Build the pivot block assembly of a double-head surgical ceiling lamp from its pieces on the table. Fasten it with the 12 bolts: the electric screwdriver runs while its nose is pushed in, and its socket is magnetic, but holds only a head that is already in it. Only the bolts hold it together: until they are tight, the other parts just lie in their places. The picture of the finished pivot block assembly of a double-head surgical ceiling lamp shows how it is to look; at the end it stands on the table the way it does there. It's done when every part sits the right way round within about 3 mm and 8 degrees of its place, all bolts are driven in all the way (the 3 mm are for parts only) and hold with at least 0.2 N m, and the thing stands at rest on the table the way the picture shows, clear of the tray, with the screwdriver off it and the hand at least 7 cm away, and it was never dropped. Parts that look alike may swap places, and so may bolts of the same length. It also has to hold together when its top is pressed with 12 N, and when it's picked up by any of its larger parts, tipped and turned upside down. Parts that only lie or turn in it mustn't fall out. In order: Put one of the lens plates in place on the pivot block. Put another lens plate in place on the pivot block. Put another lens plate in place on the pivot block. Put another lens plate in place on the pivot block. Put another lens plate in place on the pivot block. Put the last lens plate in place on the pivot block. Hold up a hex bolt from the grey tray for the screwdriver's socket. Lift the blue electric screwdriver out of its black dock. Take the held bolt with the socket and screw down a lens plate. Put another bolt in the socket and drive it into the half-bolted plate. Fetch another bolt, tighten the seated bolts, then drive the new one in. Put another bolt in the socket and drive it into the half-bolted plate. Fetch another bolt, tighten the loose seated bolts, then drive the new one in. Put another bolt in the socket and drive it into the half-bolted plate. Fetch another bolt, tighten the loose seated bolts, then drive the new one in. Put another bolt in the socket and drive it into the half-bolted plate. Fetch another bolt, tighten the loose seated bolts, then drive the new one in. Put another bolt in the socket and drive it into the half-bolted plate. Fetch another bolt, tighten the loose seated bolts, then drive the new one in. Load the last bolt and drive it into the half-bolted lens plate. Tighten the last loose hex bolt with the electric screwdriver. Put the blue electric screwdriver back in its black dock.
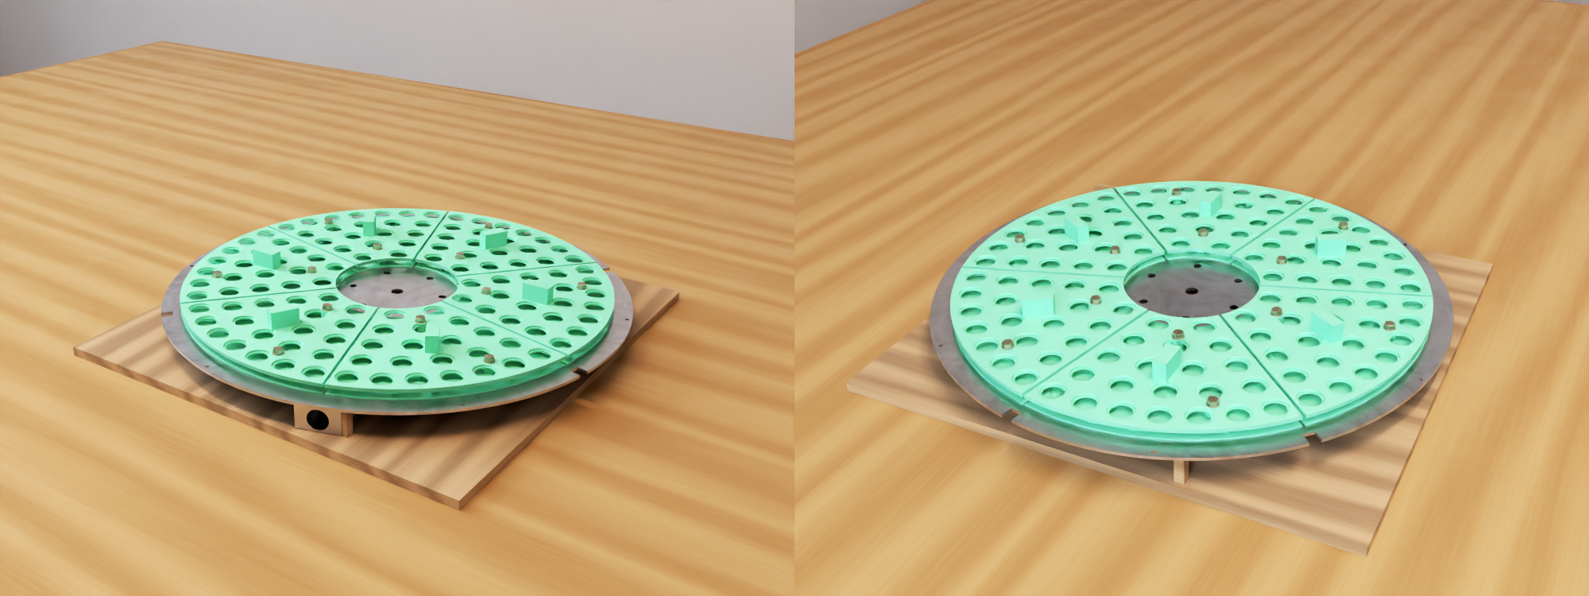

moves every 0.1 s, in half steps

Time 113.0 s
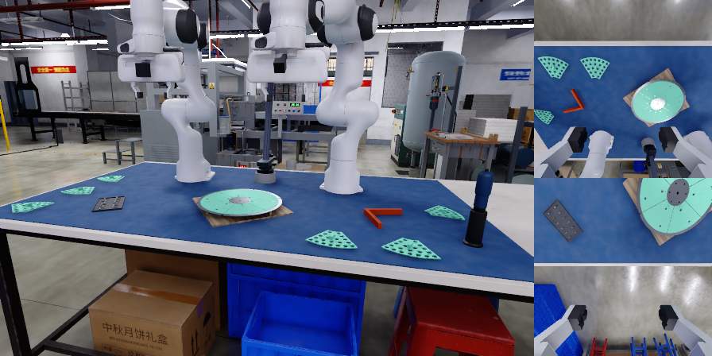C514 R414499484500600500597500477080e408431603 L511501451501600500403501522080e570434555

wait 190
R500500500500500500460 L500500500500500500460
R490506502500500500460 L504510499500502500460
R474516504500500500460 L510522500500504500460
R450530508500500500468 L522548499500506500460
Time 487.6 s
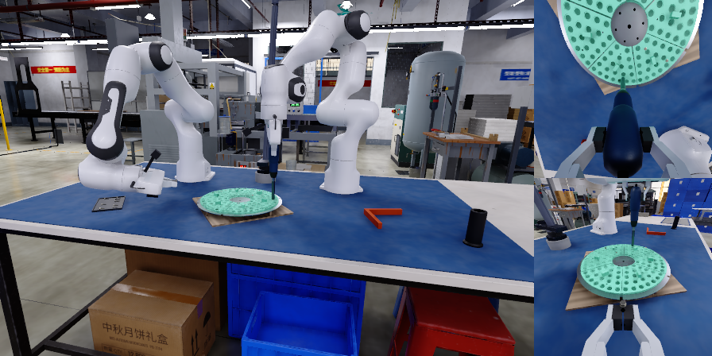C514 R422570503595517525526500403002e382463556 L505546515501600500497500600036e575431585

L498464500
L481456496
L457458492
L434462489
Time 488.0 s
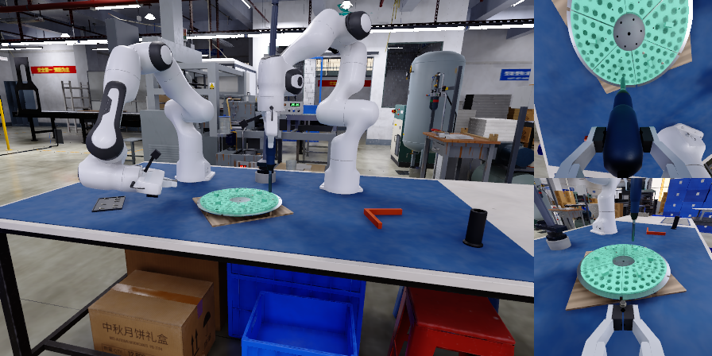C514 R422570503595517525526500403002e382463556 L502539514501600499497501600036e576431587

L414460486
L406460486
L406460486
L408460485
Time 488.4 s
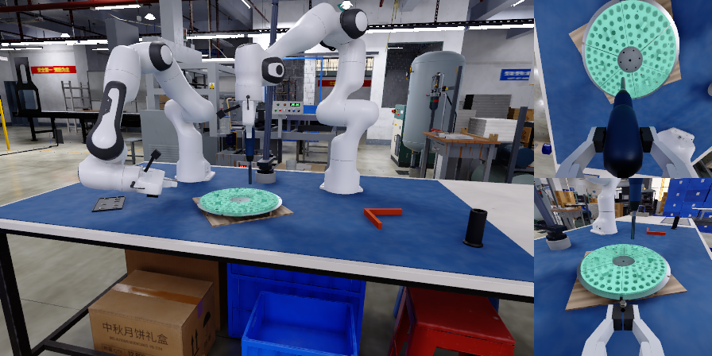C514 R422570503595517525526500403002e382463556 L481530511501600499497501600036e570431576

L407462483
L404466484
L402470487
L402474487
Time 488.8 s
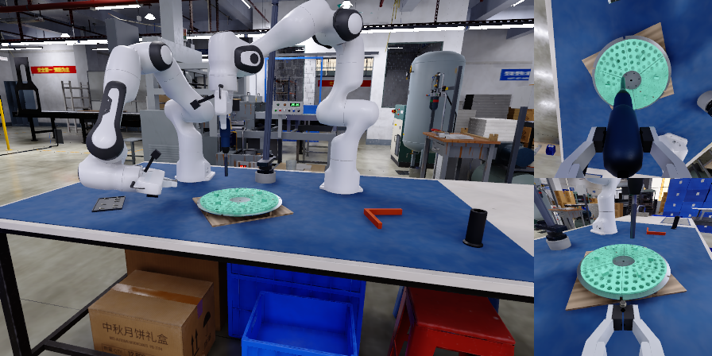C514 R422570503595517525526500403002e382463556 L460522508501600500497500600036e562434562

L402480485
L402486485
L404488484
L412488486
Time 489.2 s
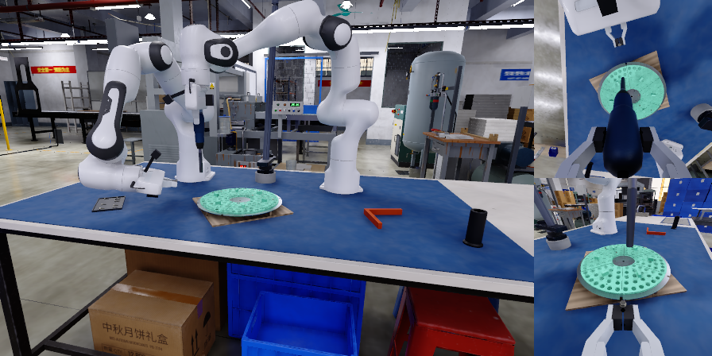C514 R422570503595517525526500403002e382463556 L442519506501600500497500600036e549443547

L423490488
L436496491
L447504494
L462506495
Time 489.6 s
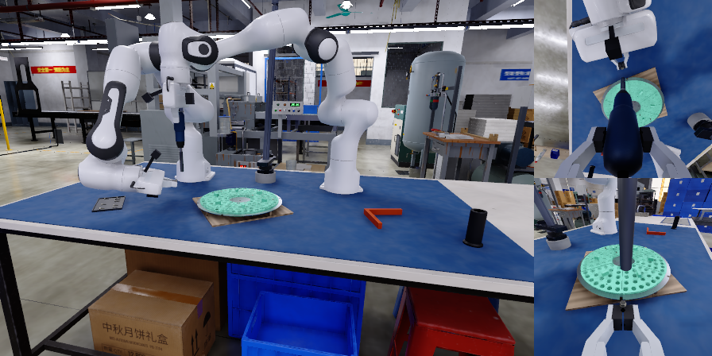C514 R422570503595517525526500403002e382463556 L425519504501600500497500600036e538453541

L475504498
L487500499
hold
L498498500
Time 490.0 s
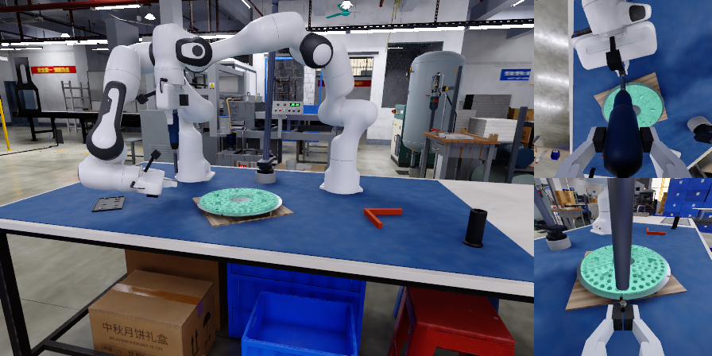C514 R422570503595517525526500403002e382463556 L421519503501600499497501600036e535455540

hold
hold
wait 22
L500500500
L500504500
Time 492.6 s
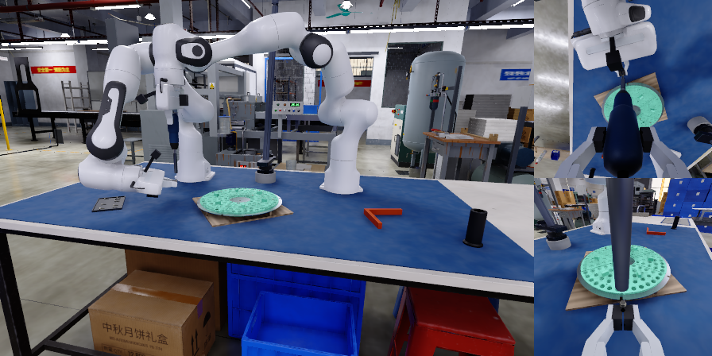C514 R422570503595517525526500403002e382463556 L421520503501600499497501600036e535456540

L500510498
L500512498
L500510500
L500508500
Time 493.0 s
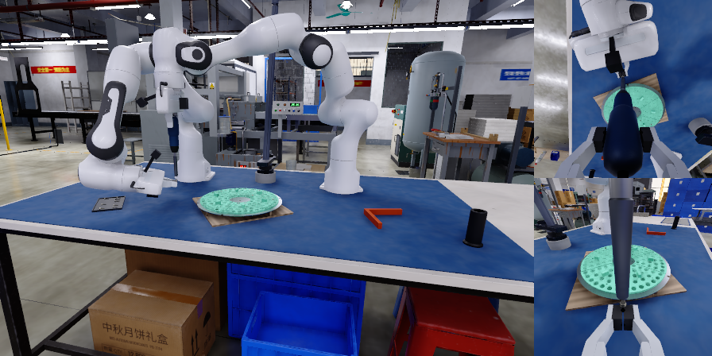C514 R422570503595517525526500403002e382463556 L421522503501600499497501600036e535456540

L500508500
L500510500
R500498500 L500508500
L500506500
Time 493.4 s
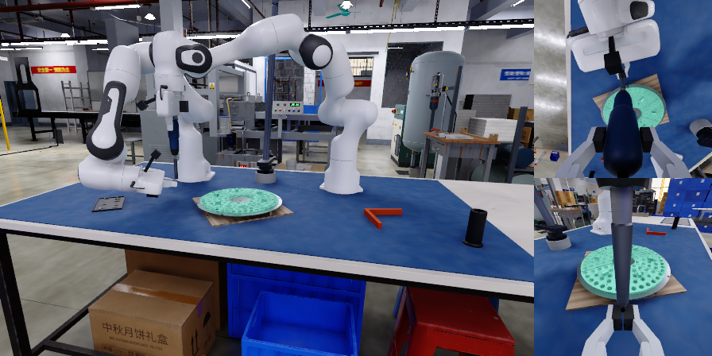C514 R422570503595517525526500403002e382463556 L421525503501600499497501600036e535456540

L500504500
L500504500
L500504500
L500506500
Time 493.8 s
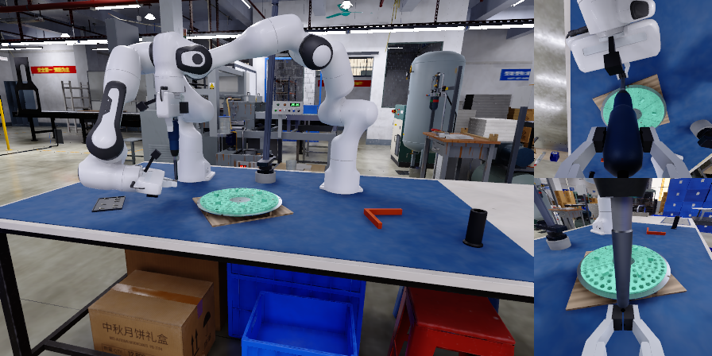C514 R422570503595517525526500403002e382463556 L421525503501600499497501600036e535457539

L500508500
L500510500
L500510500
L502510500
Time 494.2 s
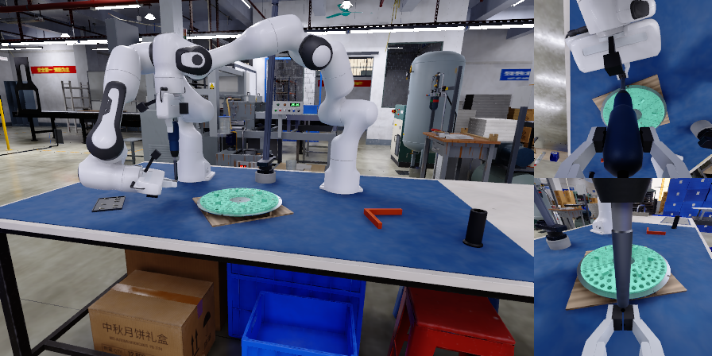C514 R422570503595517525526500403001e382463556 L421526503501600499497501600036e535457539

L502510500
L500510500
hold
hold
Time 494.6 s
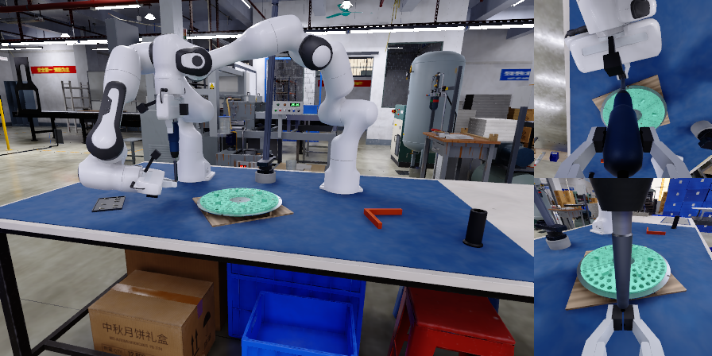C514 R422570503595517525526500403002e382463556 L421527503501600499497501600036e535457539

hold
L502506500500494500500
L502502500500488500500
L500502500500482500500
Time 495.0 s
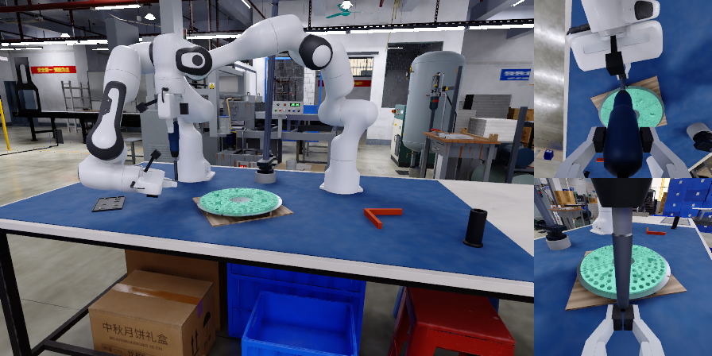C514 R422570503595517525526500403001e382463556 L421526503501600500490501600036e535457539

L500504500500482500500
L500504500500488500500
R500500500500500500514 L502504500
R500500500500500500513
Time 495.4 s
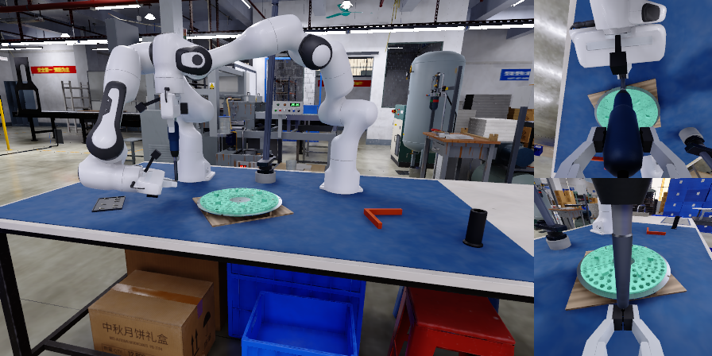C514 R422570503595517525526500403005e382463556 L421526503501600499483501599036e534457540

hold
R500498500
L500498500
hold
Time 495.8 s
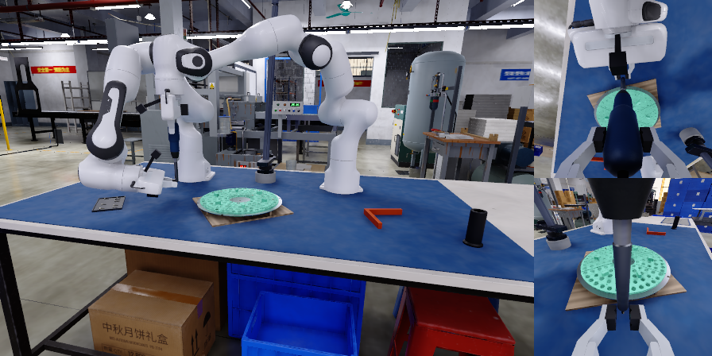C514 R422570503595517525526500403014e382463556 L421527503501600500483501599036e534457540

hold
L500496500
L500494500500502500500
L500488500500504500500
L500482500500508500500
